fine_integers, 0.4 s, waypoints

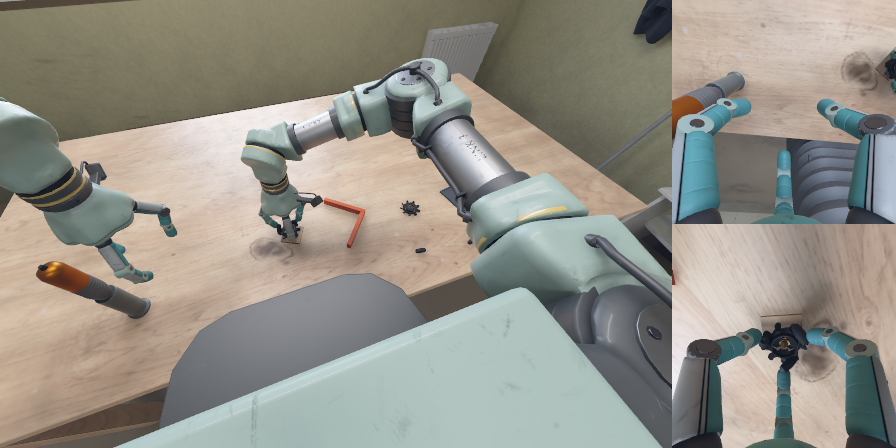R 481 -21 807, -3 -1 -100, -51 86 0, 59, tips 0 -37 147, 33 19 146, -33 19 146. L 401 234 958, 1 0 -100, 59 -81 0, 84, tips 0 50 146, 43 -25 147, -43 -25 146. Base. Camera 94 -22 1336, 54 -19 -82, -33 -94 0
48099,-2147,80677,8228,-30004,71,5882,0,-3668,14658,3259,1856,14618,-3312,1873,14595,40083,23439,95828,29837,9789,94,8378,0,5009,14623,4335,-2494,14659,-4292,-2482,14645,0,0,0

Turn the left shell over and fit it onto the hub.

48100,-2198,80526,8245,-29996,77,4416,-100,-2666,14431,2058,1345,14321,-1940,1004,14149,40101,23420,95831,29840,9789,88,8376,0,4942,14616,4355,-2513,14661,-4372,-2421,14638,-1,-19,-3
